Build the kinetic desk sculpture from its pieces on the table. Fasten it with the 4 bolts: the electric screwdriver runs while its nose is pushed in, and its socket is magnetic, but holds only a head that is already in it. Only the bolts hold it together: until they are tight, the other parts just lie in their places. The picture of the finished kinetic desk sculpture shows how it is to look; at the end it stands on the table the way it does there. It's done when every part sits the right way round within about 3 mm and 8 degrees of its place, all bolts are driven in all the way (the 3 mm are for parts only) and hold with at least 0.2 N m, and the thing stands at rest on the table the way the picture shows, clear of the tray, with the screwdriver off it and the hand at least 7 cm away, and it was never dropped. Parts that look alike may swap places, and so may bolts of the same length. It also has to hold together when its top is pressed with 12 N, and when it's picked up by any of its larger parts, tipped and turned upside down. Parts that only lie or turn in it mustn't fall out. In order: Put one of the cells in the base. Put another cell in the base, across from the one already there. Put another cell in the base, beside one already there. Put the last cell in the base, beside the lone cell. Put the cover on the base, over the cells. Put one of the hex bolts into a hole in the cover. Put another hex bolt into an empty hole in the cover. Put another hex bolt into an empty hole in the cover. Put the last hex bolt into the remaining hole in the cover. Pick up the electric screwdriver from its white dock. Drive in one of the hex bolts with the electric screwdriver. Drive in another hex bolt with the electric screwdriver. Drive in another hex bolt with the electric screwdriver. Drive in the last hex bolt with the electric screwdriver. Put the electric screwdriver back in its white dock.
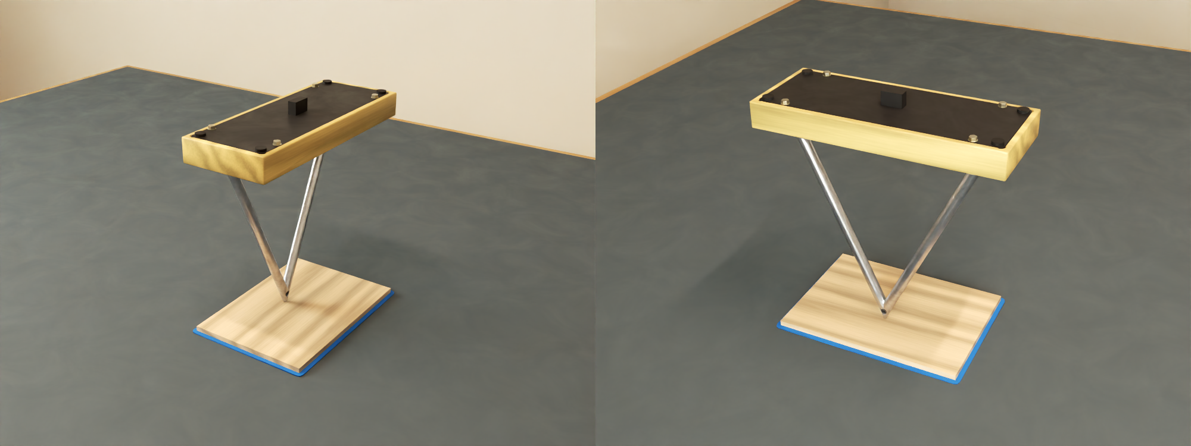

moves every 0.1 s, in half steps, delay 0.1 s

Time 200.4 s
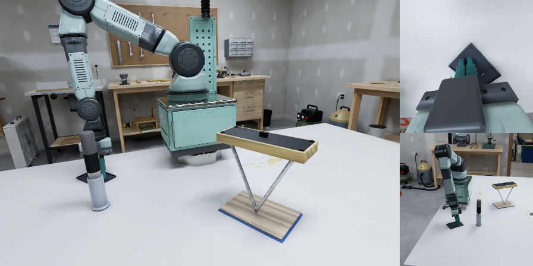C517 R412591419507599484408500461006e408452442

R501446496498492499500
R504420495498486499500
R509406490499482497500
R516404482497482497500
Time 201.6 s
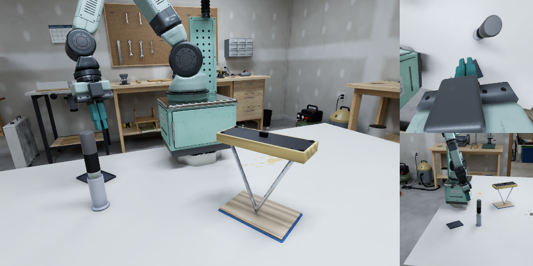C517 R431539400519596481428500430006e443416452

R571452437492480491500
R576458437492480491500
R579466438494480492500
R586470438494480492500
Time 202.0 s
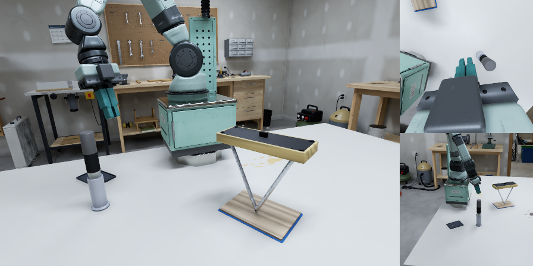C517 R447529386528594480440500420006e449414449

R591474442493480489500
R592478444493480489500
R596480445494480487500
R600484447494480487500
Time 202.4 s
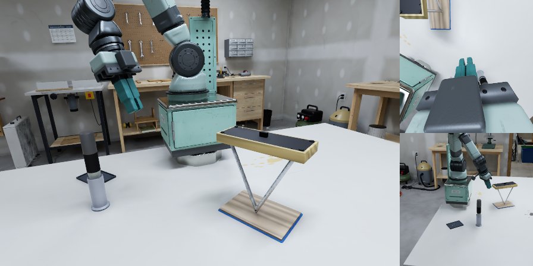C517 R467524373537591481453500412006e450415443

R598490452494482487500
R602492454496480488500
R600496457496480488500
R599498463494482487500
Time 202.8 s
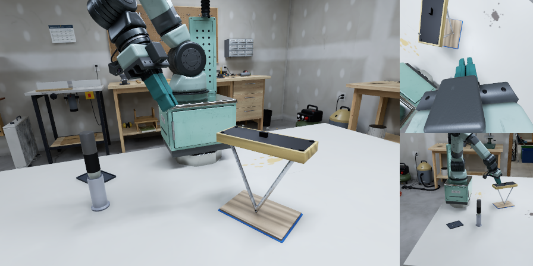C517 R491522362549586485469501405006e448419432

R601500468494482485500
R602504472496480486500
R606508474496480486500
R604510478498480487500
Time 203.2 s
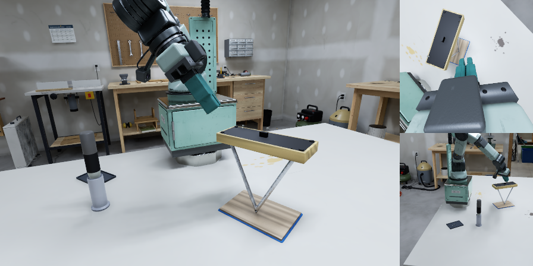C517 R511522356558581489481500402006e447426418

R607514481499480485500
R606520484499480485500
R598528490499482485500
R584534494499484485500
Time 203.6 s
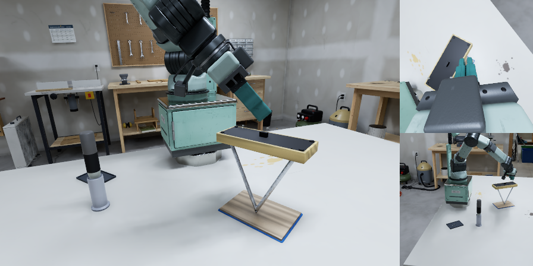C517 R534526352567574498497501400006e450437401

R560540497500486487500
R532540498501490492500
R513528500
R504514501498500499500
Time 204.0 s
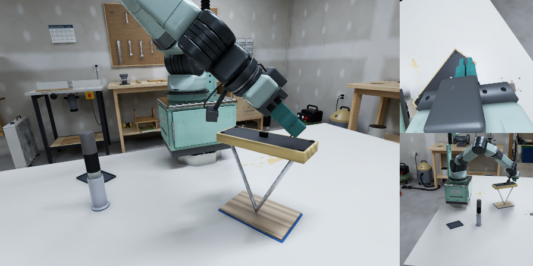C517 R546534352573568505506501400006e451448392

hold
hold
hold
hold
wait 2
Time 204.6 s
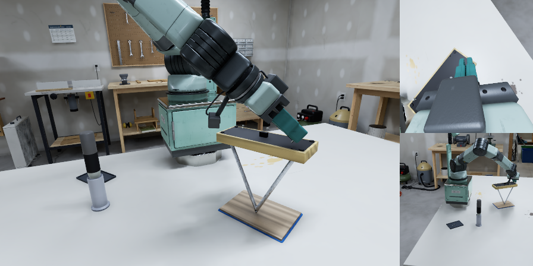C517 R546535352573568504506500400006e451448392

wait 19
R500502500501500496500
R498504499502500488500
R498506499502500482500
R498504499501500479500
R497504501501500479500
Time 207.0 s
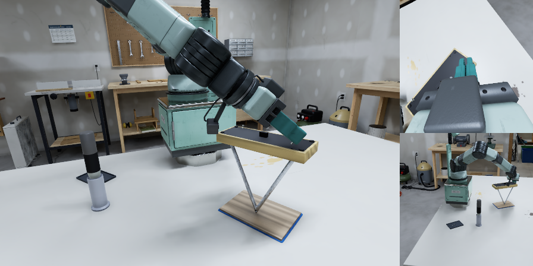C517 R545536352579561505506501400006e443457390

R497504501500500481500
R498506499501500485500
R498506499
R500504500501500496500
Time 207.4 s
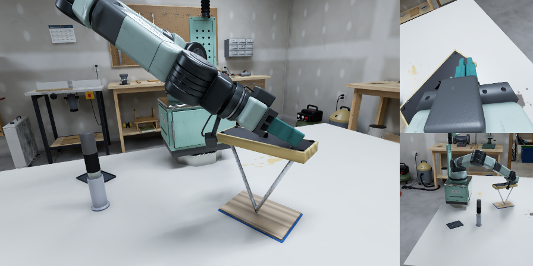C517 R545537352586551505506500400006e437466390

R500502500501500496500
R500502500499500496500
R501500498499500496500
R500500500500500494500
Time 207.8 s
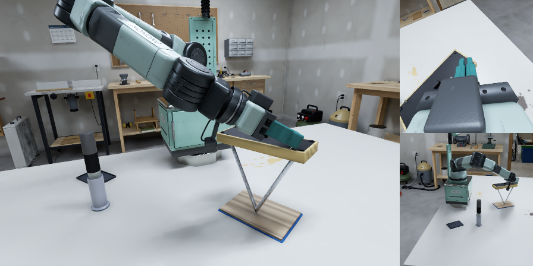C517 R545537352588548505506500400006e435469390

R500500500500500494500
R500500500502500488500
R497500501501500477500
R496500501501500471500
